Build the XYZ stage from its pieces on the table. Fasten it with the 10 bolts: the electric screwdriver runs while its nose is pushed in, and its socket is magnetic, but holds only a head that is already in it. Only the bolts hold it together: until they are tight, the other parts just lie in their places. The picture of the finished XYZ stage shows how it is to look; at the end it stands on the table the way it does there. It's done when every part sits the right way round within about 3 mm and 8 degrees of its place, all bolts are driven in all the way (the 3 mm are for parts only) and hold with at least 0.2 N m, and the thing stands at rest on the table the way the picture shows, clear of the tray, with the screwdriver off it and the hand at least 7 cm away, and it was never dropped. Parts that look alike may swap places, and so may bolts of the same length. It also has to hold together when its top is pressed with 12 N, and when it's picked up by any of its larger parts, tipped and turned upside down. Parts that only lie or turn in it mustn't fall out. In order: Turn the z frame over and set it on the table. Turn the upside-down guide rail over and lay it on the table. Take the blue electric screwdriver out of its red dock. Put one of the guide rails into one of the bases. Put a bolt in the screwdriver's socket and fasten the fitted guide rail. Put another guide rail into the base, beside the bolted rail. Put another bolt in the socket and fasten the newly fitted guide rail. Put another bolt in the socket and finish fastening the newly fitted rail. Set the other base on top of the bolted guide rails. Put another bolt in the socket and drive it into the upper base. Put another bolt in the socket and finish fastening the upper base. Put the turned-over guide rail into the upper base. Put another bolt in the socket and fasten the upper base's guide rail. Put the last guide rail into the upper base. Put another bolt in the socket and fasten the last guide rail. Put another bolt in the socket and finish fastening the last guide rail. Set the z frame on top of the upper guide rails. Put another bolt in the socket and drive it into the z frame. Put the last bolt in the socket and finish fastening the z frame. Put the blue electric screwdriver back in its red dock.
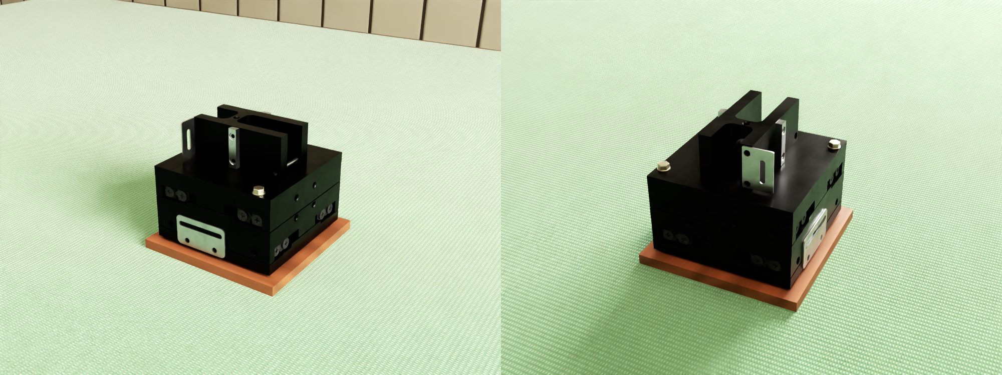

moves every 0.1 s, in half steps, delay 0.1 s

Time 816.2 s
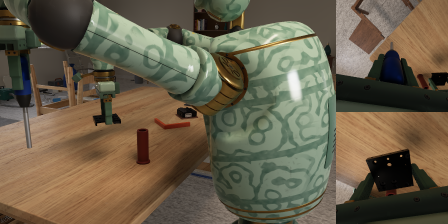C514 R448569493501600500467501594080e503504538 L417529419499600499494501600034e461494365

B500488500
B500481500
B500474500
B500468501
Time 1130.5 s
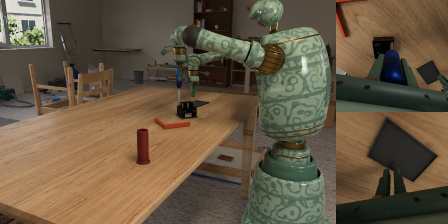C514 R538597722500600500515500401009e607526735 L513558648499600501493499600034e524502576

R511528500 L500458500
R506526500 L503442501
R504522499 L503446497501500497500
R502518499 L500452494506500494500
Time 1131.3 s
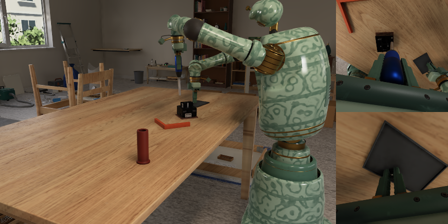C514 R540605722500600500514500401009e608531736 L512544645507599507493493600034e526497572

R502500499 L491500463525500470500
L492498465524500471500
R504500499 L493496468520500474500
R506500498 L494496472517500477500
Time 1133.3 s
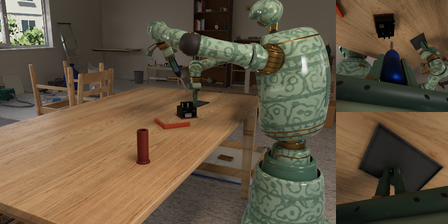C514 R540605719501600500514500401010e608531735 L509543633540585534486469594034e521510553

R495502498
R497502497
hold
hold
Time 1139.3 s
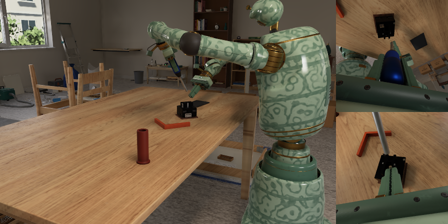C514 R528581649441565451436500577002e603529732 L508543633540585534486469594034e522509553

hold
hold
hold
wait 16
R499494498
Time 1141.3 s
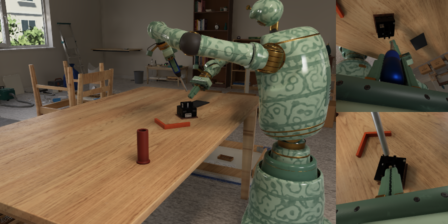C514 R527582649441565451436500577002e602529731 L508543633540585534486469594034e522509553

R497490497
R492484494
R491482493
R492480490
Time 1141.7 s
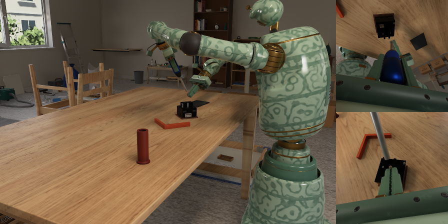C514 R526580648441564451436500577002e601528731 L508543633540585534486469594034e522509553

R494480489e488480491
R493480492
R494482494
R494484496
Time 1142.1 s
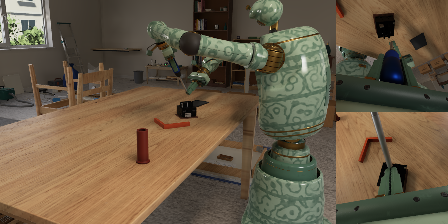C514 R524576646441565452437500577002e599525729 L508543633540585534486469594034e522509553

R494486496
R496488495
hold
R499490496
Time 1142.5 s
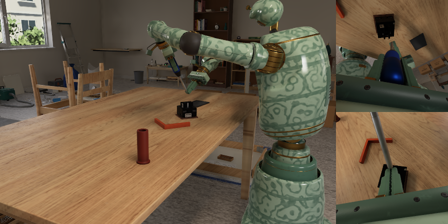C514 R523575646442565452437500577002e598523728 L508543633540585534486469594034e522509553

hold
R499494498
R502500499
R504502501
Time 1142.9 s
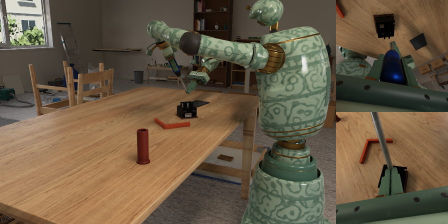C514 R523575646441565452436500577001e598523728 L508543633540585534486469594034e522509553

R505502502
hold
R503500501
R502500499
hold
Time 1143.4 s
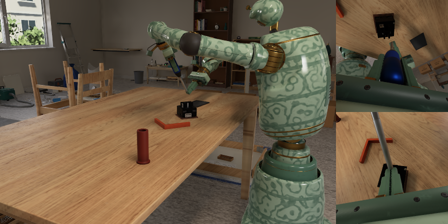C514 R524576646441564451436500577001e599524729 L508543633540585534486469594034e521509553

hold
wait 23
R502500499500500500515
R502500499500500500510
hold
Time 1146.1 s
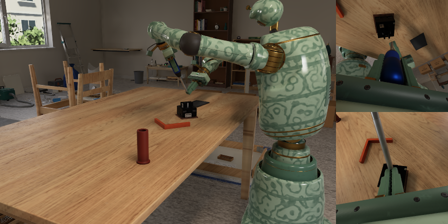C514 R524576646441564451436500577016e599524729 L508543633540585534486469594034e521509553

hold
R503496501
R505494502
R508490506
R512484511
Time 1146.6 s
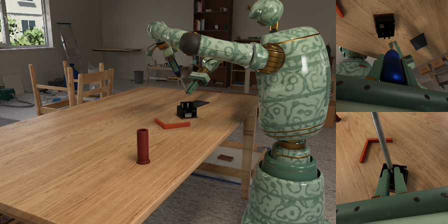C514 R524576646441564451436500577011e600524729 L508543633540585534486469594034e521509553

R520474521502500495500
R526466533509500488500
R529460545517500481500 L506496500499500503500
R530456555524500472500 L511498500495500504500
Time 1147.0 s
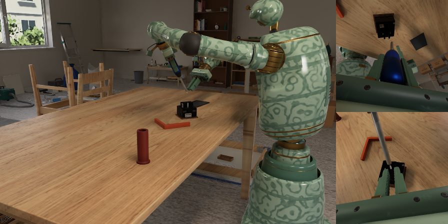C514 R528571651443568453437500577011e603518732 L508543633540585534486469594034e521509553

R531454565532500463500 L519498500493500509500
R532450573535500456500 L530498502488500515500
R535446577537500453500 L541498502484500521500
R537442576538500453500 L551498505481500524500
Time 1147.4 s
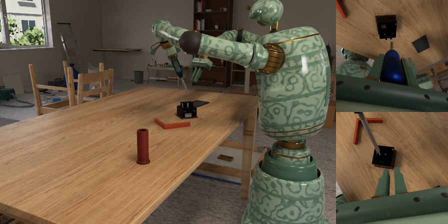C514 R533562664462587469437500578011e607501730 L512544634534589529488473596034e522507552

R533444571537500455500 L555496506480500526500
R528450560531500462500 L555496506478500527500
R521462548524500471500 L553496507477500525500
R514474533518500479500 L549498508479500524500
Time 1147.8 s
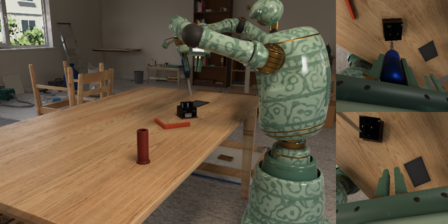C514 R540551679490599492437500577011e606487722 L523544635516598515492486599034e524501556

R509486520511500488500 L542502506482500521500
R505494507504500494500 L533508503488500515500
L522514501493500509500
R500498500502500499500 L510520499
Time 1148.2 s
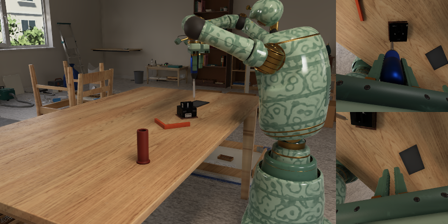C514 R542547684500600499437501577011e605484718 L531545636501600502492498600034e526494563

L504524499
L501522497
L500516500
L502510499
